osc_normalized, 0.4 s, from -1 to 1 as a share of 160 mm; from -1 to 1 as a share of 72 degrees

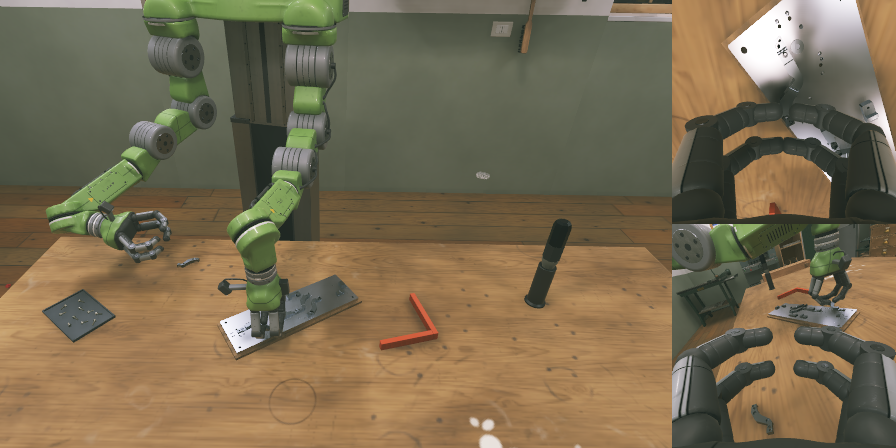R 479 -47 132, -9 99 -12, 97 5 -25, 18, tips 18 -17 131, 18 17 131, -18 17 131, -18 -17 131. L 588 266 34, -3 6 -100, -97 -24 1, 5, tips 18 11 131, 18 -9 131, -18 -6 129, -18 6 129. Base. Camera 1163 556 717, -81 -21 -55, -26 96 1

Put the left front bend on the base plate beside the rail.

[0.000, 0.000, 0.000, 0.000, 0.000, 0.000, 0.71, 0.000, 0.000, 0.000, 0.000, 0.000, 0.000, 0.000, 0.000, 0.000, 0.000, 0.000, 0.000, -0.005, 0.001, -0.012, -0.009, 0.002, 0.000, 1.00, 0.000, 0.000, 0.000, 0.000, 0.000, 0.000, 0.000, 0.000, 0.000, 0.000, 0.000, 0.000, 0.000, 0.000, 0.000]
